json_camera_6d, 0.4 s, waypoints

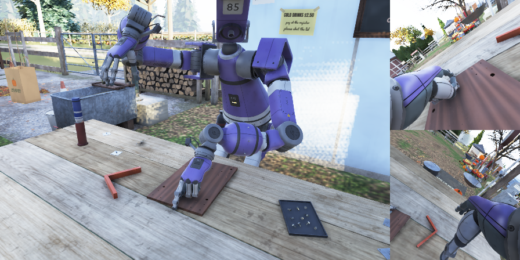R -237 -168 896, 0 94 35, -57 28 -77, 96, tips 15 -12 123, 21 106 124, 4 106 125, -13 107 122. L -21 221 844, -8 98 18, 42 -13 90, 0, tips 33 -78 94, 29 -111 121, 5 -40 64, -10 -38 59. Base. Camera 498, 0 -94 -35
{"right": {"position": [-0.237, -0.168, 0.896], "rotation": [0.820, 0.198, -0.538, -0.573, 0.285, -0.768], "gripper": 0.096, "thumb": [0.015, -0.012, 0.123], "index": [0.021, 0.106, 0.124], "middle": [0.004, 0.106, 0.125], "ring": [-0.013, 0.107, 0.122]}, "left": {"position": [-0.021, 0.221, 0.844], "rotation": [-0.903, -0.153, 0.401, 0.421, -0.132, 0.898], "gripper": 0.000, "thumb": [0.033, -0.078, 0.094], "index": [0.029, -0.111, 0.121], "middle": [0.005, -0.040, 0.064], "ring": [-0.010, -0.038, 0.059]}, "base": [0.000, 0.000, 0.000]}

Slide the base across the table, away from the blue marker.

{"right": {"position": [-0.237, -0.168, 0.895], "rotation": [0.820, 0.198, -0.538, -0.573, 0.285, -0.768], "gripper": 0.096, "thumb": [0.015, -0.012, 0.123], "index": [0.021, 0.106, 0.124], "middle": [0.004, 0.106, 0.125], "ring": [-0.013, 0.107, 0.122]}, "left": {"position": [-0.017, 0.223, 0.849], "rotation": [-0.905, -0.147, 0.400, 0.421, -0.153, 0.894], "gripper": 0.000, "thumb": [0.033, -0.078, 0.094], "index": [0.028, -0.110, 0.122], "middle": [0.006, -0.041, 0.064], "ring": [-0.010, -0.038, 0.059]}, "base": [0.000, 0.000, 0.000]}
